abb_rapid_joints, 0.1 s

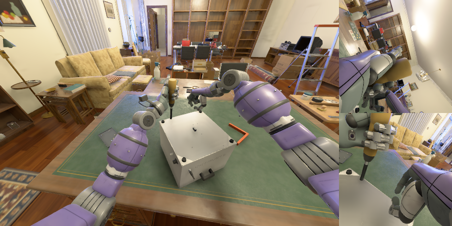R joints 92 22 -46 71 70 -68 -7, 652 -41 248, -1 21 -98, 73 67 14, 2, tips 17 35 106, 18 59 108, 6 44 74, -10 40 66. L joints 52 9 -16 98 48 -21 78, 638 16 364, 33 -89 31, -94 -33 6, 0, tips 66 -95 79, 21 -32 81, 5 -27 64, -11 -28 57. Torso joints 432. Base. Head 8 37. Camera 172 12 569, 79 11 -60, 14 -99 0
T_ROB_R: MoveAbsJ [91.7,22.2,-46.4,70.7,70.3,-67.9,-6.9], vmax, fine, tool0;
T_ROB_R: g_MoveTo 1.7;
T_ROB_R: Set_thumb [17.4,34.8,106.3];
T_ROB_R: Set_index [18.3,59.3,107.7];
T_ROB_R: Set_middle [6.4,43.6,74.1];
T_ROB_R: Set_ring [-9.8,39.9,65.7];
T_ROB_L: MoveAbsJ [52.5,9.0,-16.5,98.5,48.5,-21.4,77.6], vmax, fine, tool0;
T_ROB_L: g_MoveTo 0.0;
T_ROB_L: Set_thumb [65.9,-95.5,78.7];
T_ROB_L: Set_index [20.7,-31.7,80.7];
T_ROB_L: Set_middle [4.8,-26.9,63.9];
T_ROB_L: Set_ring [-11.4,-27.9,57.2];
Set_torso [431.7];
Set_base [0.0,0.0,0.0];
Set_head [8.0,36.9];

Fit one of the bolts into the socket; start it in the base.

T_ROB_R: MoveAbsJ [91.7,22.2,-46.4,70.9,70.2,-67.9,-6.8], vmax, fine, tool0;
T_ROB_R: Set_thumb [17.1,35.1,106.8];
T_ROB_R: Set_index [17.7,59.4,108.1];
T_ROB_R: Set_middle [6.2,44.0,74.3];
T_ROB_R: Set_ring [-9.8,40.3,65.7];
T_ROB_L: MoveAbsJ [52.4,8.5,-15.6,99.2,47.6,-22.5,78.3], vmax, fine, tool0;
T_ROB_L: Set_thumb [64.2,-95.4,80.1];
T_ROB_L: Set_index [21.6,-32.4,73.7];
T_ROB_L: Set_middle [4.8,-29.1,61.2];
T_ROB_L: Set_ring [-11.5,-29.2,53.8];
Set_base [0.0,0.1,0.0];
